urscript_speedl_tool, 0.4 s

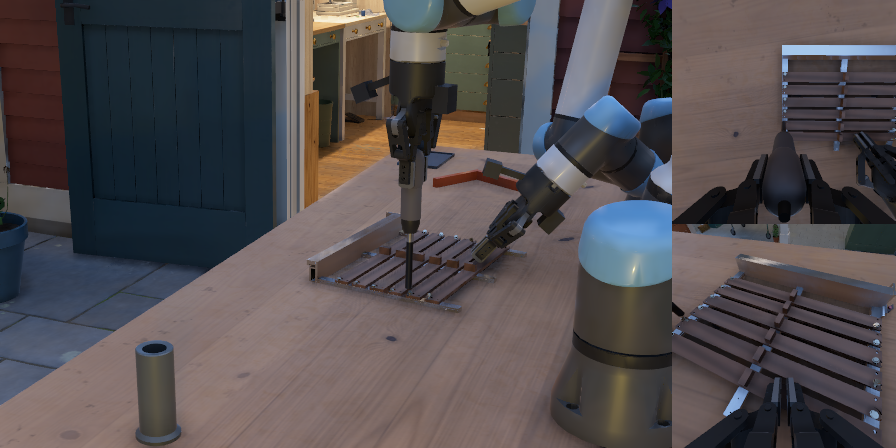R 245 474 1427, -64 76 7, 11 1 99, 6. L 112 312 1284, 0 100 -1, 50 1 87, 34. Camera 513, 0 29 96, 100 -1 0

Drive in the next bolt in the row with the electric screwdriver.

speedl(in_tool([0.000, 0.000, 0.000, 0.00, 0.00, 0.00]), a=5) # right
rq_move(231) # right
speedl(in_tool([-0.008, -0.002, 0.012, 0.00, 0.00, 0.00]), a=5) # left
rq_move(183) # left
